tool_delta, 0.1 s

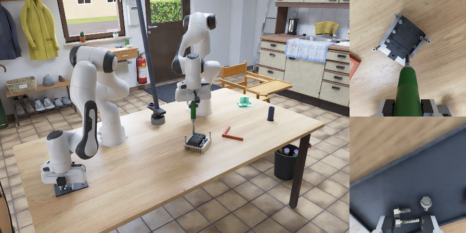R -537 828 1054, 0 100 -1, 100 0 1, 32. L 86 594 1455, 0 100 -3, -99 0 -16, 30. Camera 845, -1 41 91, 100 3 0

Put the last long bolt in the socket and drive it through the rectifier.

R500500500500500500500 L500500502500500500470
